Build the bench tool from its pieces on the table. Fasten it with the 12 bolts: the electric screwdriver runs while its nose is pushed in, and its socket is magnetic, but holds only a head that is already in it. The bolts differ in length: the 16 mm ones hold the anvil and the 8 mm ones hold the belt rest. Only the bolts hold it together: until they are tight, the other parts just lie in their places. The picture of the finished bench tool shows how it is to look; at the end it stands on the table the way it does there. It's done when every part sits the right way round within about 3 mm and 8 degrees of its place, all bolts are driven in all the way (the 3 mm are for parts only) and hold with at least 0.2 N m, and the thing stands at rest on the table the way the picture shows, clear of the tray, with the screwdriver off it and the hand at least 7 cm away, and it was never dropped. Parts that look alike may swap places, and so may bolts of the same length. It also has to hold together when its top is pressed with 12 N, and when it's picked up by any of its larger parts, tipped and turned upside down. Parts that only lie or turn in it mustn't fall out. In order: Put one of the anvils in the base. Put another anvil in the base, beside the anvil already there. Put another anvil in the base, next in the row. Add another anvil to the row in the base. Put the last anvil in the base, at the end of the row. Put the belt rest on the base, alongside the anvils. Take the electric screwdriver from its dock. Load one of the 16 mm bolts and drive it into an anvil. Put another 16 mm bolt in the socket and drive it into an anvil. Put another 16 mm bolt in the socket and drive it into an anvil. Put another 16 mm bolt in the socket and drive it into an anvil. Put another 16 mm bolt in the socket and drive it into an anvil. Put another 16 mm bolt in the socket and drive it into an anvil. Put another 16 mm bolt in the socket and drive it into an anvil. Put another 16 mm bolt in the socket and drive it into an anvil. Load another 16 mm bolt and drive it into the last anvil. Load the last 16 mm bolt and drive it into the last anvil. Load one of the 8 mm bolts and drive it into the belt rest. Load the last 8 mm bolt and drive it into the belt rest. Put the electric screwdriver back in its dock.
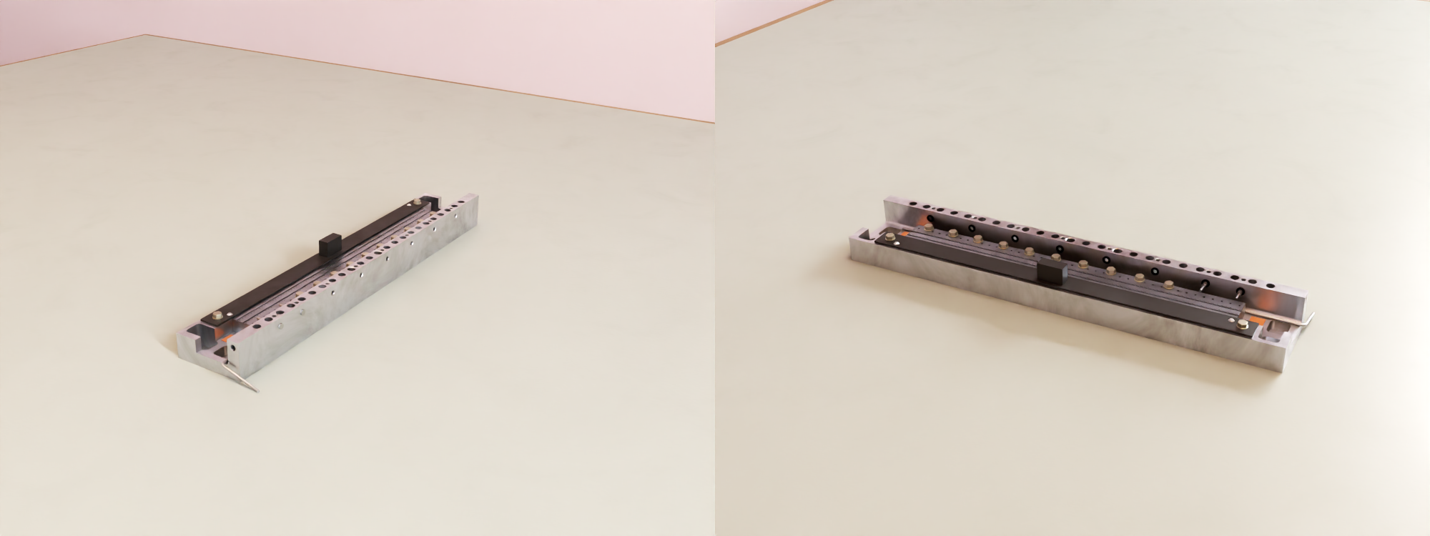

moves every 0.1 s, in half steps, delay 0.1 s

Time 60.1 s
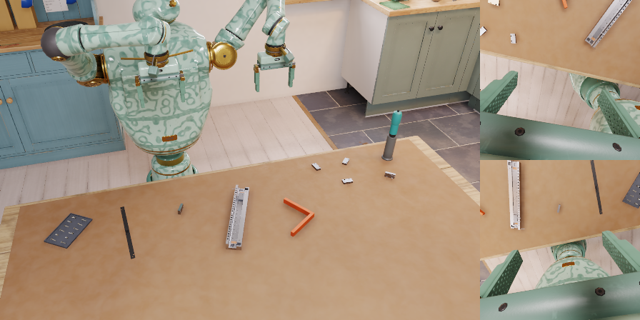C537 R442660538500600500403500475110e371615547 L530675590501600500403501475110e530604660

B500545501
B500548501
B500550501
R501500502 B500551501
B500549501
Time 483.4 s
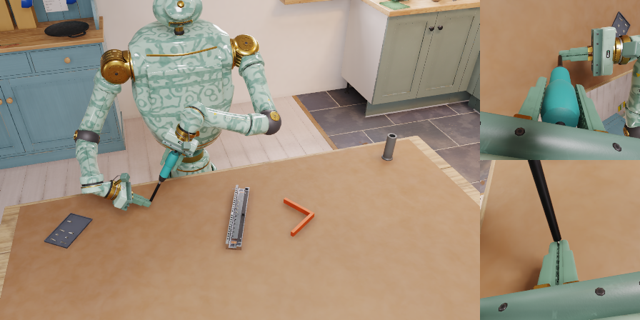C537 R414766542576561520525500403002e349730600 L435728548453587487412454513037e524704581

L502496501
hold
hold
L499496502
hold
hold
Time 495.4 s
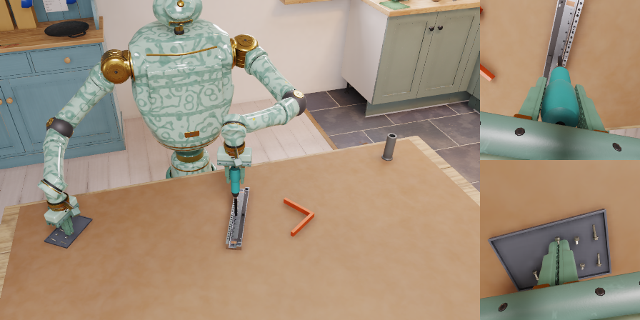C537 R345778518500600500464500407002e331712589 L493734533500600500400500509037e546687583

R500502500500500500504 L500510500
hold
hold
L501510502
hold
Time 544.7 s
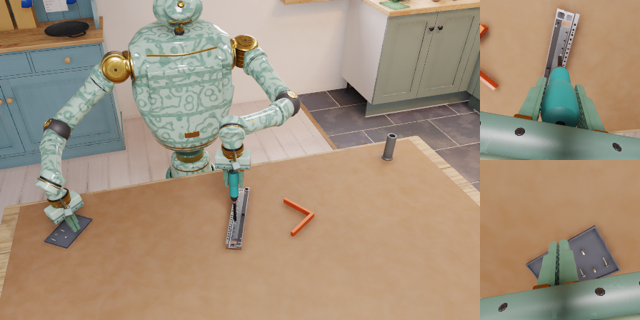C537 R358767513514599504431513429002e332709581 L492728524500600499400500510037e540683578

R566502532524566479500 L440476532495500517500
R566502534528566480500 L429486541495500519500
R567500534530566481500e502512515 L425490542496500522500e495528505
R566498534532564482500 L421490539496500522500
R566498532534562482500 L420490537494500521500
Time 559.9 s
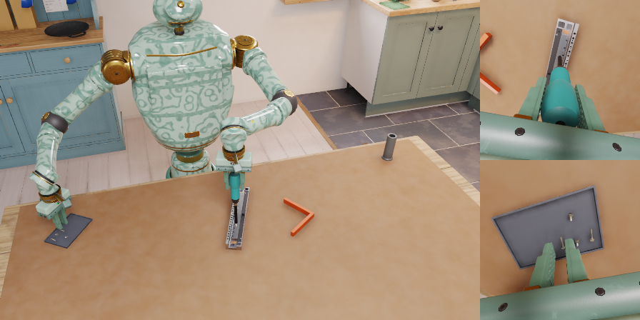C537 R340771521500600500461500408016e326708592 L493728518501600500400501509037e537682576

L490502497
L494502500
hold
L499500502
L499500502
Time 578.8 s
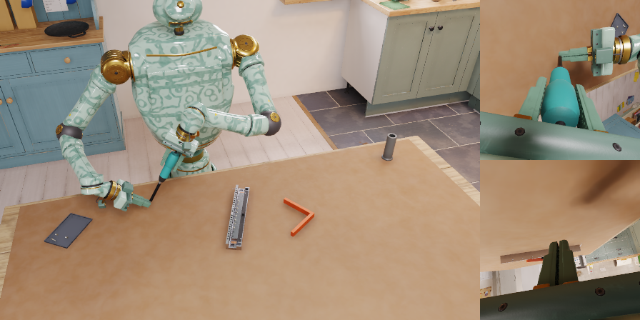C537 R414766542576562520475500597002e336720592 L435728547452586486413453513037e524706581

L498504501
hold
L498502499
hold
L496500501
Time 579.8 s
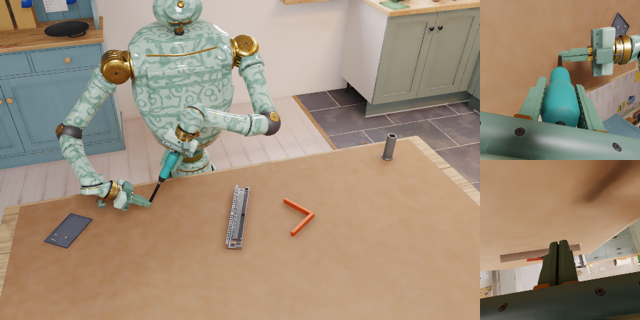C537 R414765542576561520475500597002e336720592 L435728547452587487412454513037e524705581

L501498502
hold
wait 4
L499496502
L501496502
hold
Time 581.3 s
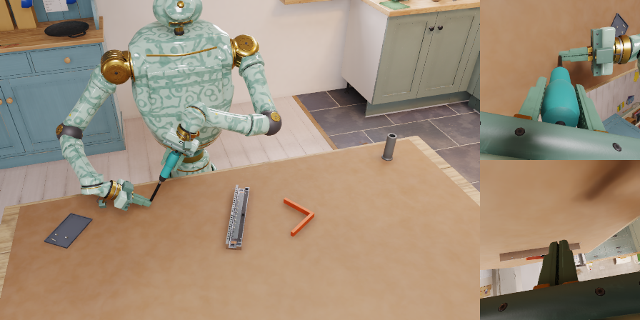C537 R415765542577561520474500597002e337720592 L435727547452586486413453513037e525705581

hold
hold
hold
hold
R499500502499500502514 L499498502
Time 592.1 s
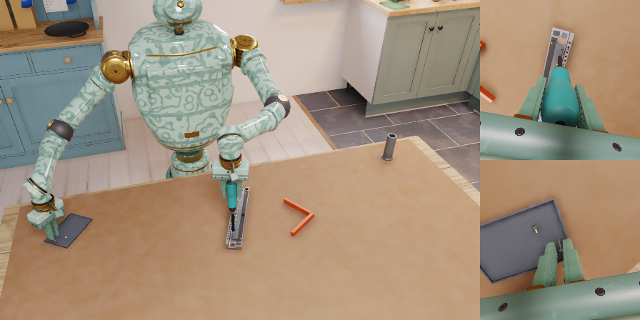C537 R336773509496600491457491410011e332713586 L491733514501600499400501509037e531685574

R501516502491500504500 L501510502
R502512501495500503503
R502508499
R502504501500500500496 L501510502
R501500502502500499500
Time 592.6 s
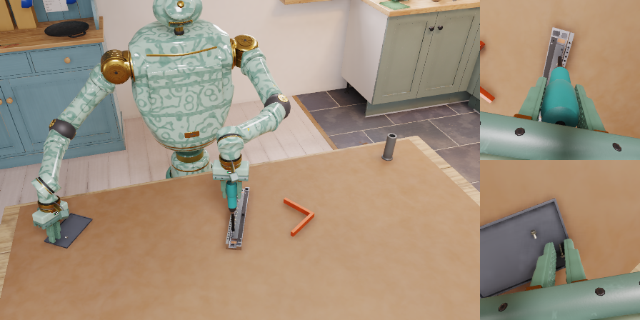C537 R336777509492598483458481411014e332715590 L491733514501600499400501509037e531686574

R501500504507500498500 L499510502
R501500504512500495500
R501502502519500492500
R499502502519500491500 L502510501502500501500
R500500500515500491500 L501510502
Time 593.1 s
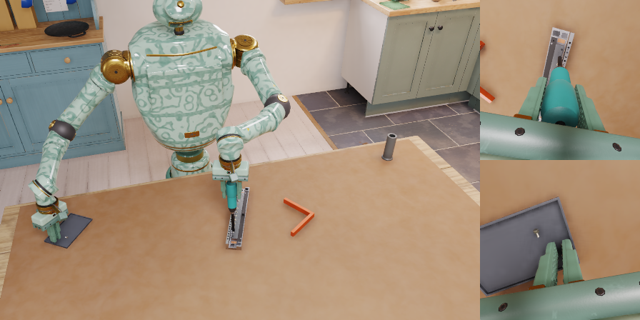C537 R336777510496600492457491410009e333714587 L490733514501600499400501509037e531686574

R502500501510500494500
hold
R500500500502500501500
R500500500502500501503
R500498500500500500503
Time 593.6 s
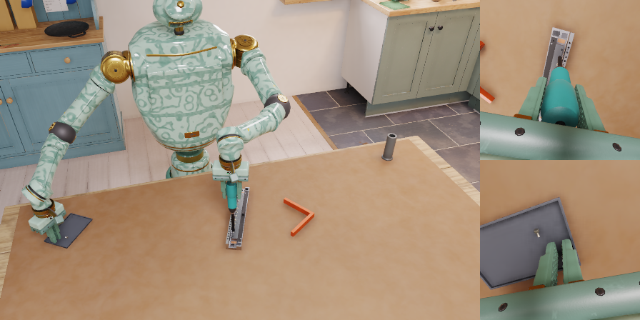C537 R336778510500600500457500410009e335714582 L491734514501600499400501509037e531686574

R500498500500500500497
hold
hold
R500500500500500500497
hold
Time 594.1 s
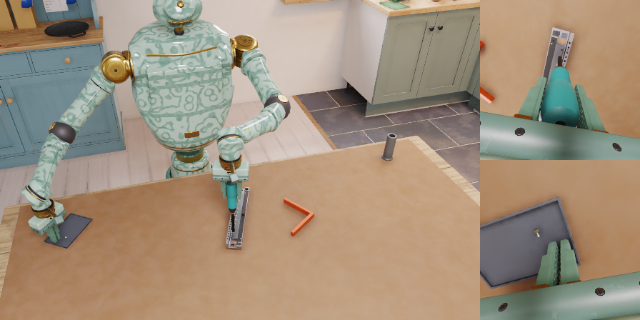C537 R336778510500600500457500410005e335714582 L491734514501600499400501509037e531686574

L501510502
hold
hold
R502500501500500500504 L501510502
hold
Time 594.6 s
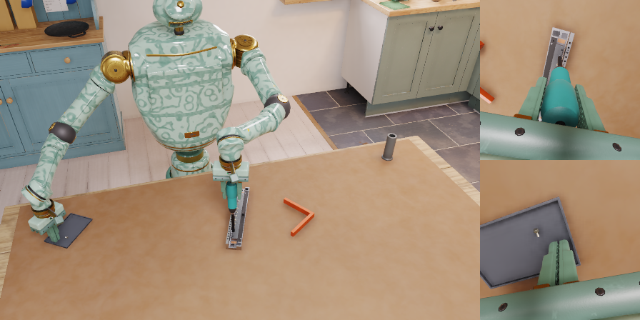C537 R336778510500600500457500410002e335714582 L491734514501600499400501509037e531686574

L501510502
hold
L499510502
hold
L501510502
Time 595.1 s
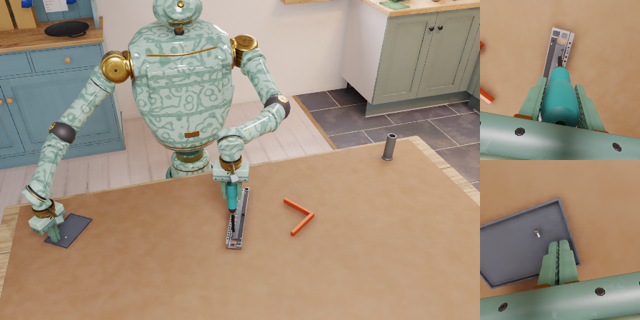C537 R336778510500600500457500410002e335714582 L491734514501600499400501509037e531686574

L501512504
hold
hold
hold
hold
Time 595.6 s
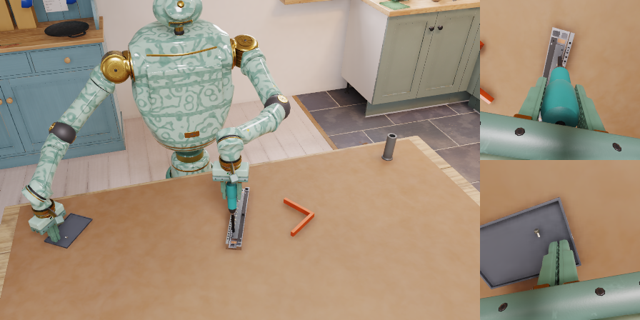C537 R336778510500600500457500410002e335714582 L491735514501600498400501509037e531686574

hold
hold
hold
hold
hold
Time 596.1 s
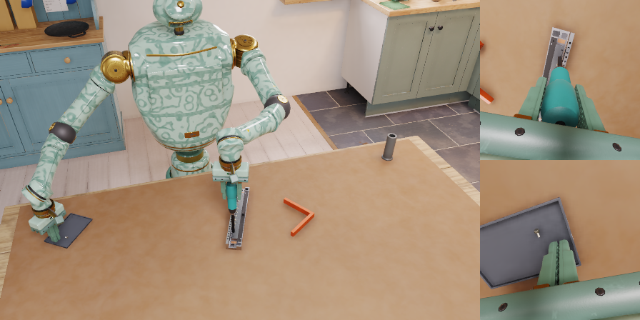C537 R336778510500600500457500410002e335714582 L491735514501600498400501509037e531686574

hold
hold
hold
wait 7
R498494499 L501508502
R499480498 L501504502
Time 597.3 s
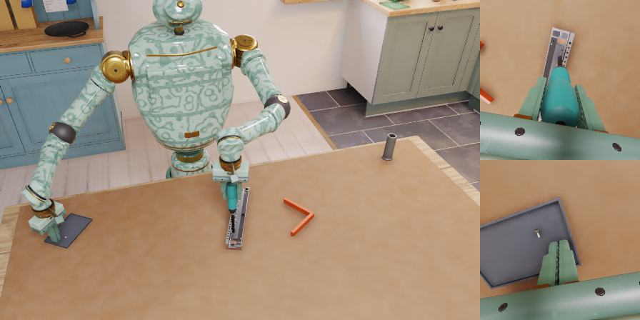C537 R336778510500600500457500410002e335714582 L491735514501600498400501509037e531686574

R502464501500502500500 L501500502
R515452506501512496500 L501494502
R532450513505528489500 L501484502
R556468523509550482500 L501470502
R574488532512566476500 L494452509500500500500
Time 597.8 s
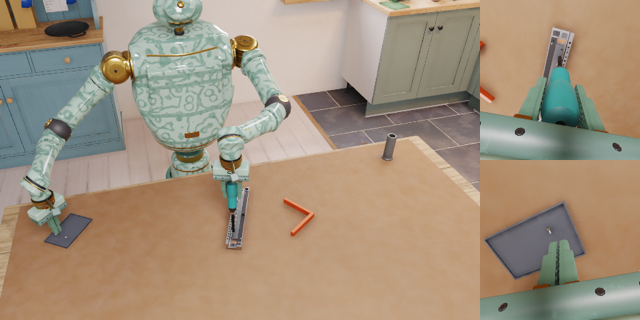C537 R341767512505600501444504417002e331710583 L491732514500600499400500509037e531686574

R583498539517572475500e502512517 L474450520498500506500
R581498536521572477500 L454458533496500514500
R580498536525572476500 L438474546495502517500
R580496536529572477500 L428486553496500522500
R583498537533570478500e503510511 L422488554496500524500
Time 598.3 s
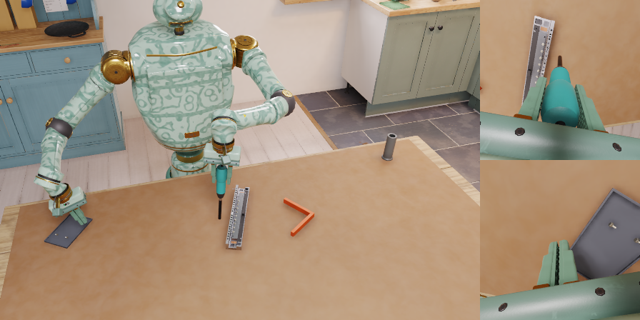C537 R362767521529595507409530472002e331712587 L480723521491599496401491509037e535682575

R586498533534568480500 L418486553496500524500
R586500533538566481500 L418488553494500523500e494534509
R584500535542566480500 L419488555494500523500
R583498532544564481500 L423488556496502524500
R581496532546560483500e514518510 L423488556496502524500
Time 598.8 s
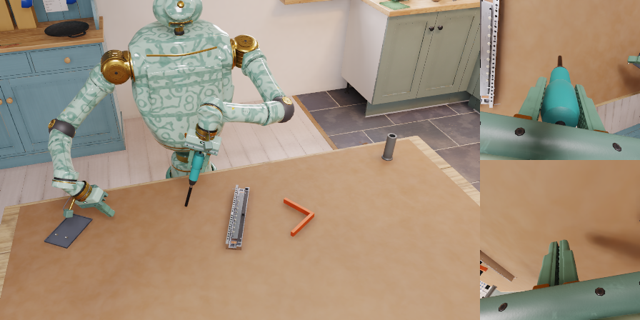C537 R385766530552584514420543542002e332714590 L458720536470595491405471510037e535689577

R581496536550558484500 L423488556494500523500
R581496538554556485500 L428492551494500521500
R584496535556554486500 L440504538496502515500
R580496527553548487500e523524508 L458516520499502510500e475538510
R561494520544536489500 L478518506
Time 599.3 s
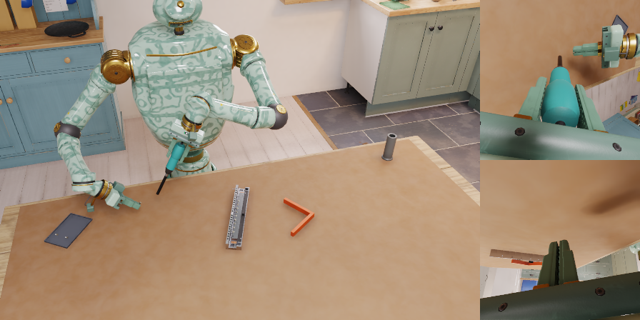C537 R407766539571568519460517590002e335719593 L440720548454588487412455513037e530697579

R540494515531524494500 L490512499499500502500
R517496507 L496506499
R505500503502502499500
hold
hold
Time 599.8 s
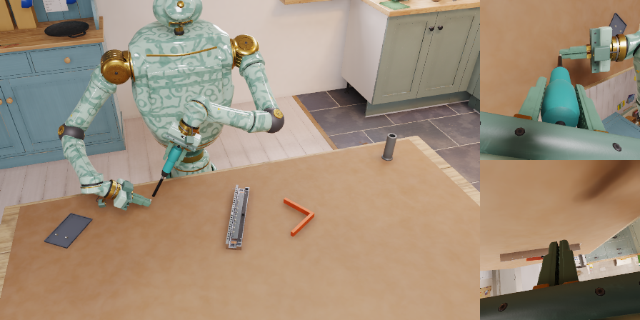C537 R414765542576561520475500597002e338721593 L438722548452587487412454513037e527702580

R500498500
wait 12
L498502501
L491510502
L489512501
L492510500
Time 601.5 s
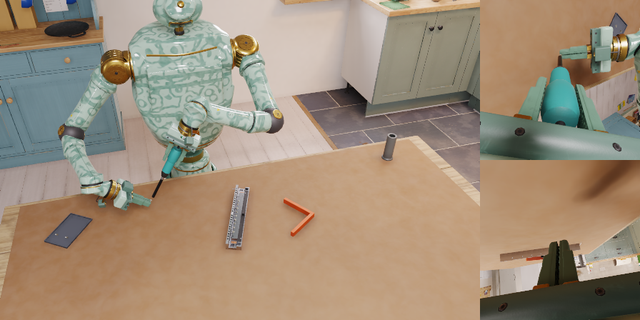C537 R414765542576561520474501597002e338721593 L437724548452587487412454513037e526702580

R499498502 L494506498
L496504499
L496504499
L496506499
L496506499
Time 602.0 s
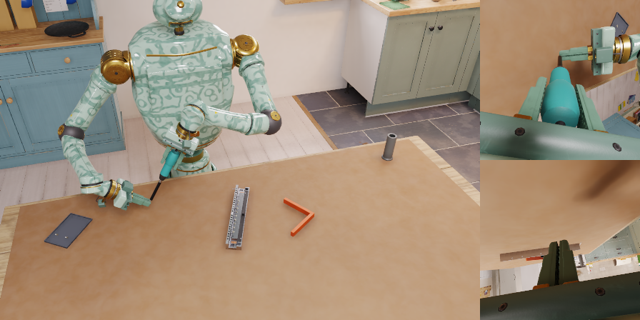C537 R414765542576561520474501597002e338721594 L435726547452587487412454513037e524704580

L494508500
L494508500
L496508499
L498506501
hold
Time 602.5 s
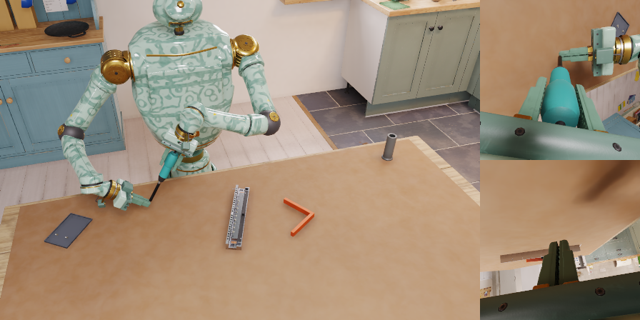C537 R414765542576562520474500597002e338721594 L434728547452587487412454513037e523705581

hold
L501502498
hold
L499502498
hold
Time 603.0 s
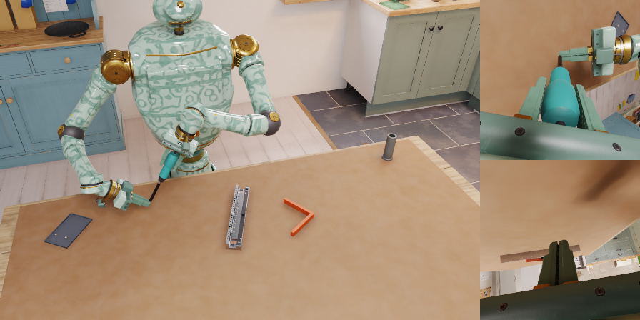C537 R414765542576562520474500597002e338721593 L434728547452587488413453513037e524705581

L496500501
L498498501
L501496502
L504496501
R502496501
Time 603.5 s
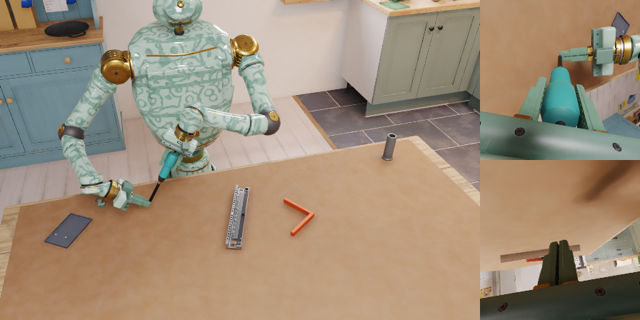C537 R414765542576562520474500597002e338721593 L434727547452587487412454513037e524704580

L502498501
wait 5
L502496501
hold
L502494501
hold
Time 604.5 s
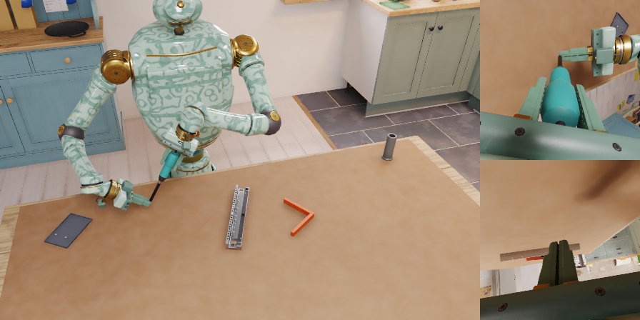C537 R414765542576561520474501597002e338721593 L435727547452587487412453513037e524704581

L501496502
hold
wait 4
L500498500
hold
hold
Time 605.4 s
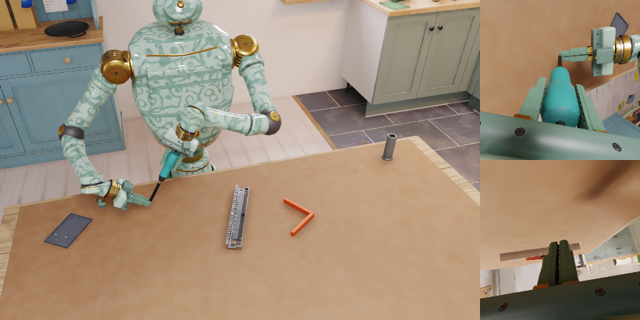C537 R414765542576561520474501597002e338721593 L435727547452587487412454513037e524704581

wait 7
R500500500500500500514 L500498500
R500500500500500500509
hold
R501498502
R499498502 L501496502
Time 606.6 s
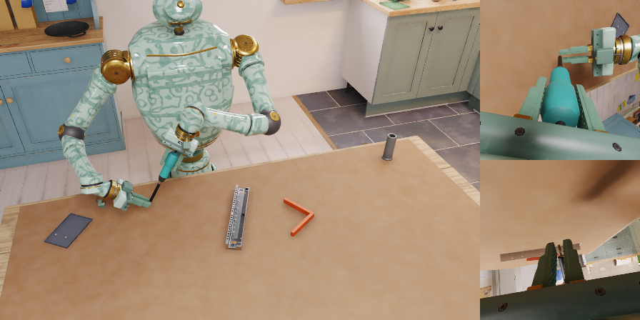C537 R414765541576561520474500597011e338721593 L435727547452587487412454513037e524704580

R492494500 L505488503
R481488495498500499500 L514478504
R465482491487492503500 L533474492501500496500
R450482485476480506504 L554474477503498490500
R440490478461468508500e485482494 L571480459504498485500
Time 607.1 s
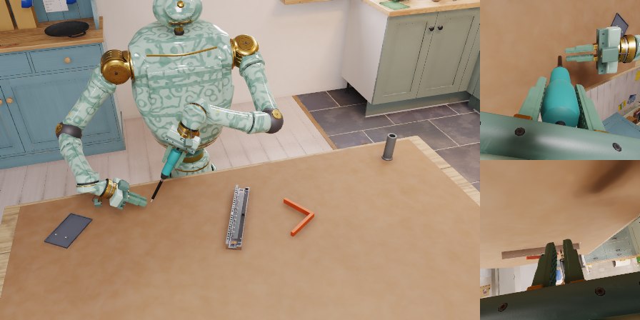C537 R410763540576563519472504596011e335719593 L438724546453588487412455513037e527701580

R436502475450456509500 L583488445506500479500e524458488
R434508476447450513500 L585494436506500477500
R434508476448448515500 L584496433504500476500
R434506476451446514500 L585492436504500476500
R434504474455444515503e498494493 L587490438504498476500
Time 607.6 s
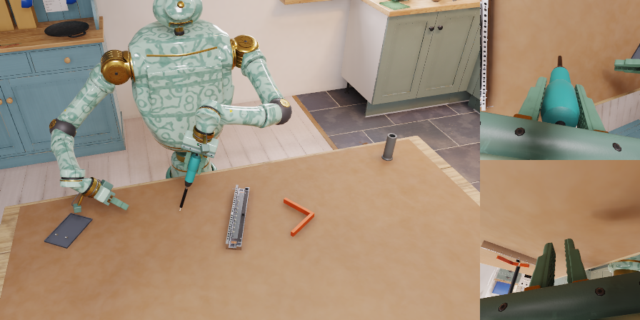C537 R393763534561577516436537568015e331715592 L460721532471595492405472511037e533690576

R434502474456442517500 L590490435504498476500
R436500475460440518496 L592494435504500476500
R432500474462438517500 L592494435506500477500
R431502471464436517500e503496490 L586498442504500476500
R431502471468434520500 L555514463502500484500
